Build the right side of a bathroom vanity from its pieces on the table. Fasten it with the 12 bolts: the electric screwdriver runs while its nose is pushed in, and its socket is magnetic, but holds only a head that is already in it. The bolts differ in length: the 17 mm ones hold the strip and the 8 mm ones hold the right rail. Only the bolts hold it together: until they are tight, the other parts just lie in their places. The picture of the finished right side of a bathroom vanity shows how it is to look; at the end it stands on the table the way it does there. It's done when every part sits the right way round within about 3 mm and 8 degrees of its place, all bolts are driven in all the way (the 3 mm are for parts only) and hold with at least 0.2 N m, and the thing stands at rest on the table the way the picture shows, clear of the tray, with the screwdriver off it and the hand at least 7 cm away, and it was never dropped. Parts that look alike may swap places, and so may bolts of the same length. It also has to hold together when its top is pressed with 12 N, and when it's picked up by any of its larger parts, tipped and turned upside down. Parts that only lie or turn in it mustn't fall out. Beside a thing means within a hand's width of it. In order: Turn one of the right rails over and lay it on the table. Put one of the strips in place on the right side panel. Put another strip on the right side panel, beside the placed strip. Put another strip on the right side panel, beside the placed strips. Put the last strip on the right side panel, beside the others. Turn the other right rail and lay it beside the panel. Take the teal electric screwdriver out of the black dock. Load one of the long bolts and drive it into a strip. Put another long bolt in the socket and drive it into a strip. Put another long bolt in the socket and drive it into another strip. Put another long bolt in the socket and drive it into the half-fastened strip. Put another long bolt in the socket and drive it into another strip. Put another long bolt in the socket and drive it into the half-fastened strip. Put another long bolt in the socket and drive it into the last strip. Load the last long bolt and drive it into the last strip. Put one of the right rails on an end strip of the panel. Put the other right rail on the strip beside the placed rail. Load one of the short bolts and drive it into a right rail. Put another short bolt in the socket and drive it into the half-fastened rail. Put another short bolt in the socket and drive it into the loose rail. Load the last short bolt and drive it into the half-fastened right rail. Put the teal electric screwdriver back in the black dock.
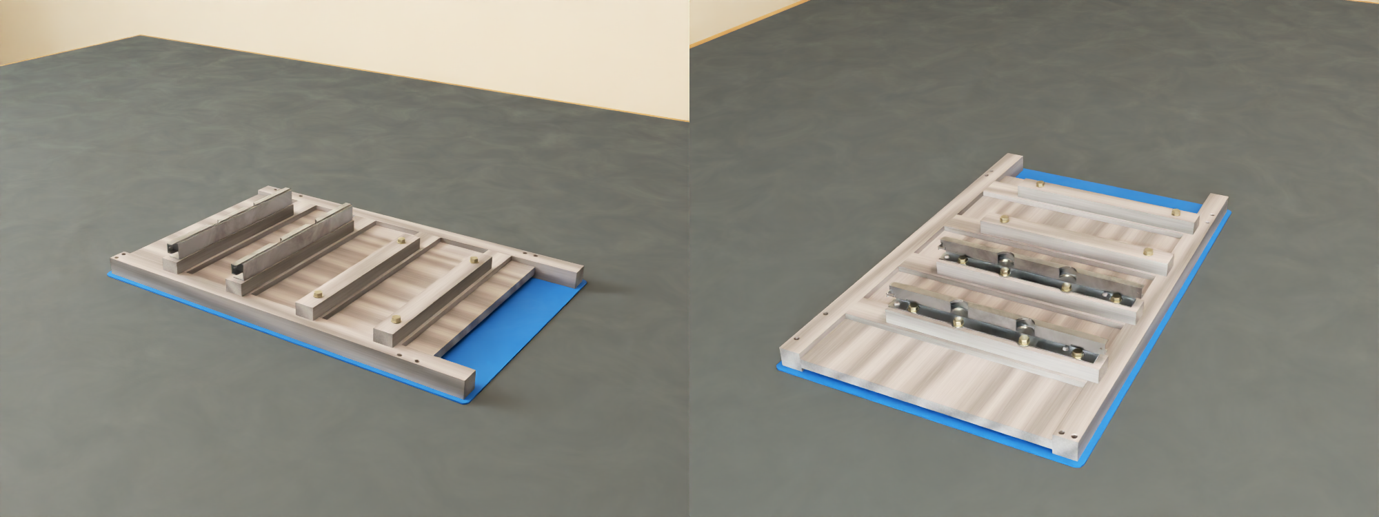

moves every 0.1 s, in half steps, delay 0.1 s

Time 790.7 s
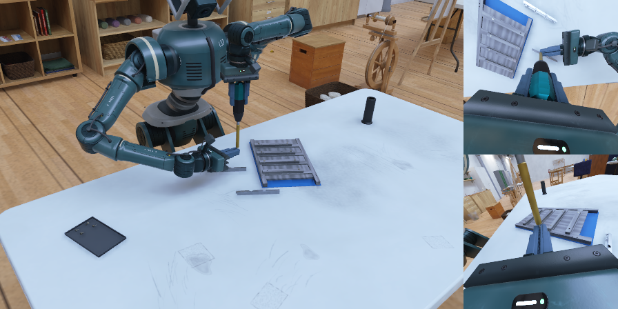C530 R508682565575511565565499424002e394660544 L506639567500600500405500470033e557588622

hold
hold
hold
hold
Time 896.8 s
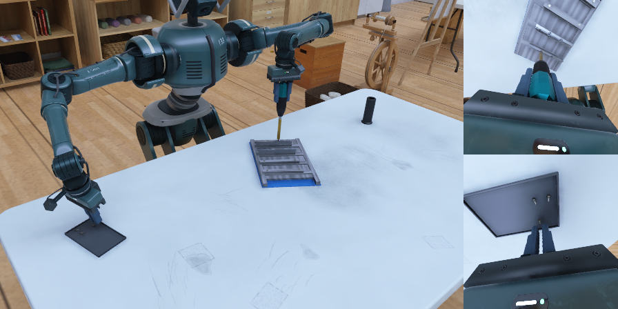C530 R407701492515597521418500557008e372623547 L547655614500600500405500470033e588602677

hold
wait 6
R500502500500502500500 L500498500
R501508502500506500500 L500502500
R500514504500510500500 L501506497
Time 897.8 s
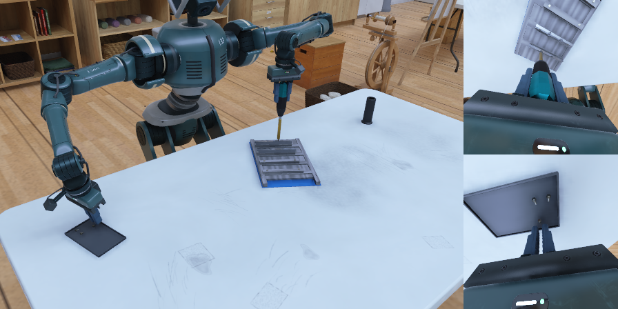C530 R407701492515597521418500557008e372623547 L547656614500600500405500470033e588602677

R499514503 L501506497
R498510501 L500504496
R500506500
R500506500 L501498497
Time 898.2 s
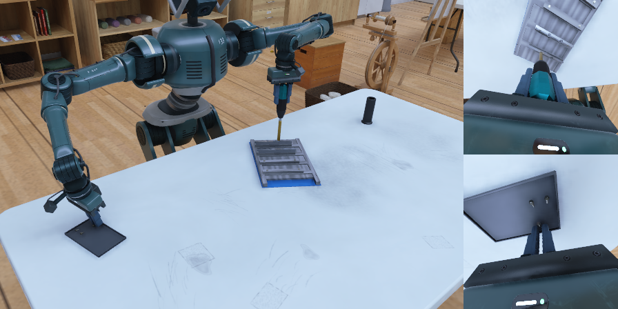C530 R407704493516597520420500561008e372623547 L547657614500600500405500470033e588603676

hold
L499498498
L497502499
L499504498
hold
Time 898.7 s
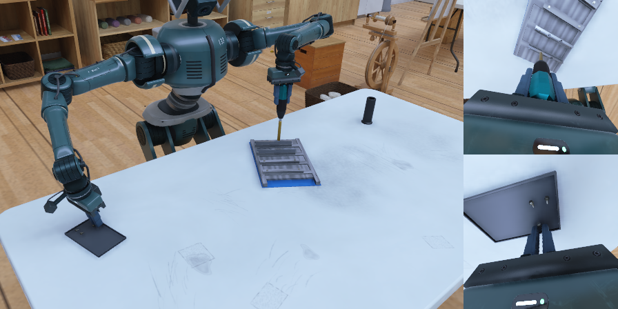C530 R407704493516597520420500561008e372623546 L547657613500600500405500470033e588603676

L500504500500500500500
hold
R500504500500500500492
hold
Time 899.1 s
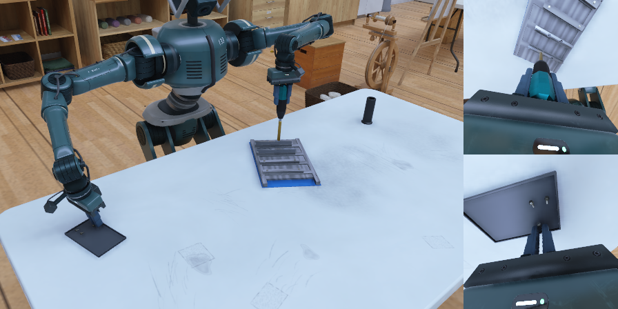C530 R407704493516597520420500561008e372623546 L547657613500600499405500470033e588603676

hold
hold
hold
hold
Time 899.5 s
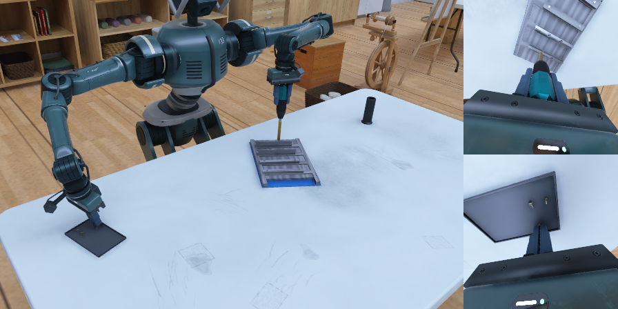C530 R406704493516597520421500561002e372623547 L547657613500600499405500470033e588603676

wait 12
L500502500
L500498500
L502496499
L502496499
hold
L499500498
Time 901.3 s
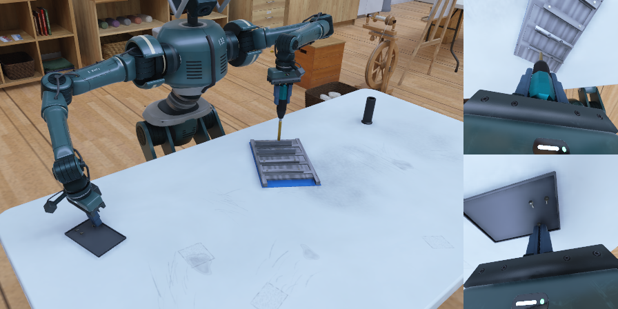C530 R407704493516597520421500561002e372623546 L547657614500600500405500470033e588603676

L499504498
hold
hold
hold
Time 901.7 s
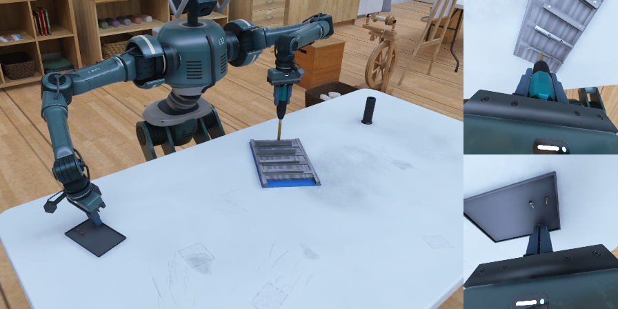C530 R407704493516597520421500561002e372623546 L547658613500600500405500470033e589603676

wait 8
L500500500
L500504500
L498504501
hold
hold
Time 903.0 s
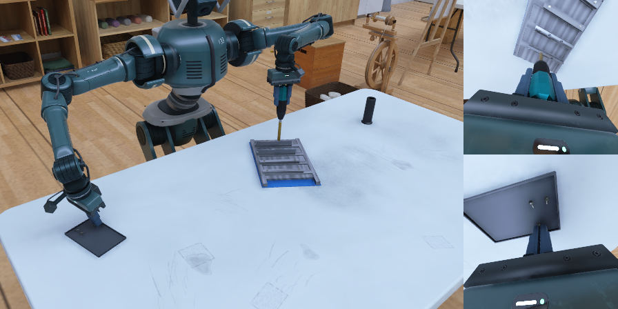C530 R407704493516597520421500561002e372623546 L547658614501600499405500470033e589603676

L501502497
L501502495
L498502497
L497502499
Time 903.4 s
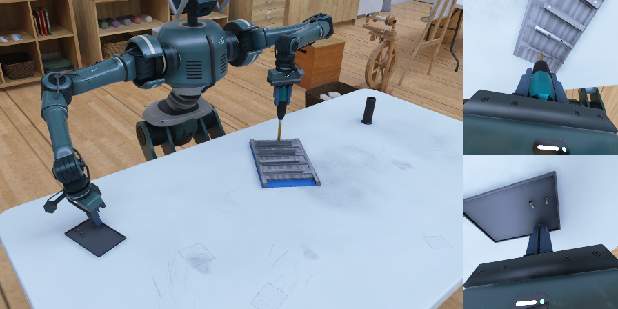C530 R407704493516597520421500561002e372623546 L547658613501600500405500469033e589603675

L504502502
hold
L503502501
L497500499
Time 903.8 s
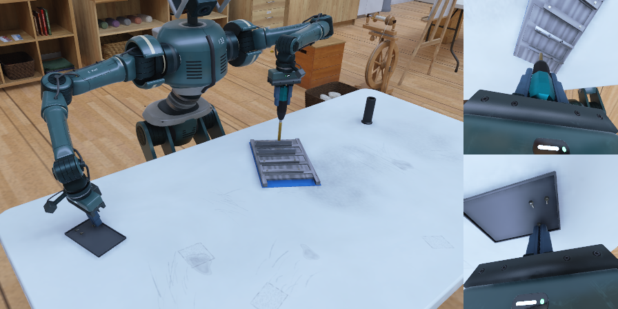C530 R407704493516597520421500561002e372623546 L547658614500600499405500469033e589604676

hold
hold
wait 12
R503496501 L500502500
R503484501 L500506500
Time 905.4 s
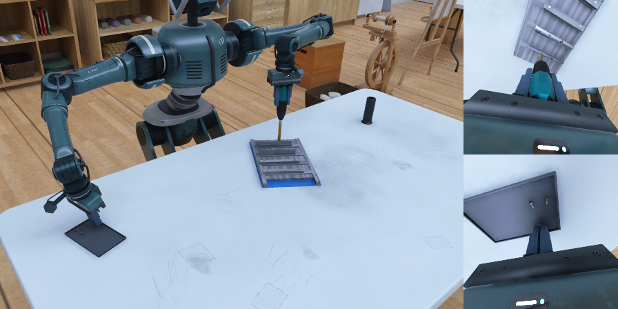C530 R407704493516597520421500561002e372623547 L547658613501600499405500470033e589603676

R501464502500498500500 L500508500
R503446505501496497500 L498510501
R517450513500486493500 L498510501
R531468524498476489500
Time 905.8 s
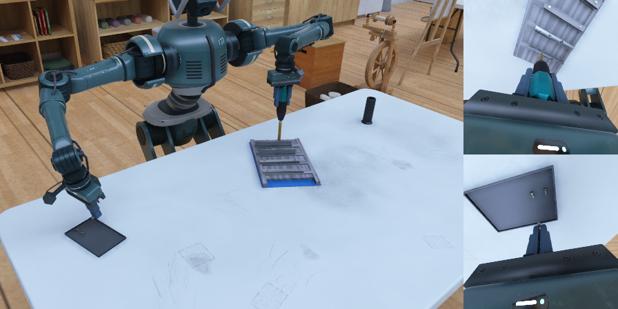C530 R407695493517596520419502559002e370622548 L547659613501600499405501469033e589604676

R541480529498470485500
R545484531499468482500
R547486532498468480500
R548488534495468480500
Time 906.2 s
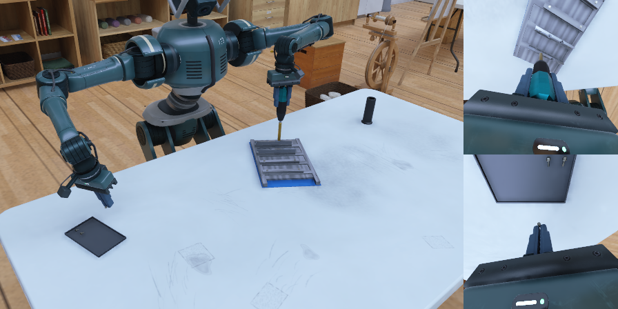C530 R416691500523595523409512539002e368622550 L547659613501600499405501469033e589604676

R547488535495466480500
R547488535496466481500
R547488532493468481500 L500508500
R547490535493468481500
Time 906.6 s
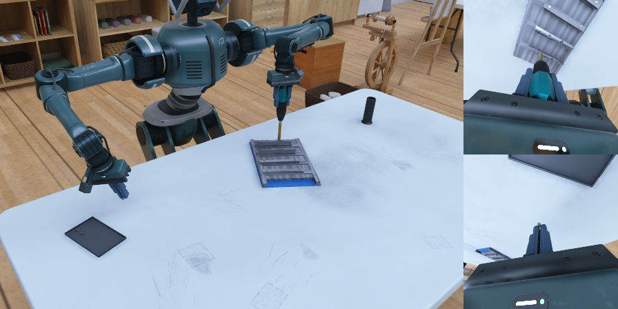C530 R426688507530592526405526515002e367622552 L547659613501600499405501469033e589604676

R545490536493468481500
R546490533492468479500
R548490534492470479500
R548490534492470479500 L500508500
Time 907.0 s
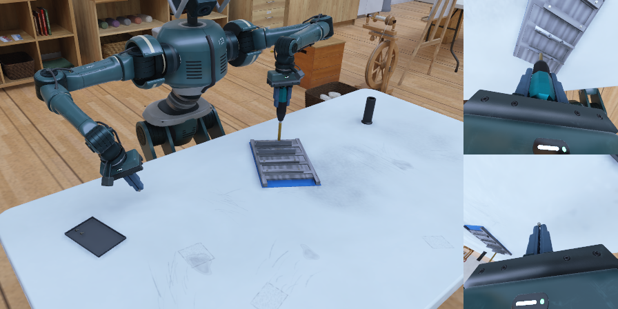C530 R436686515537589528409541490002e366622553 L547660613501600499405501469033e589604676

R548492534489468478500
R549492531489470478500
R547492532489470478500
R546492533489470478500
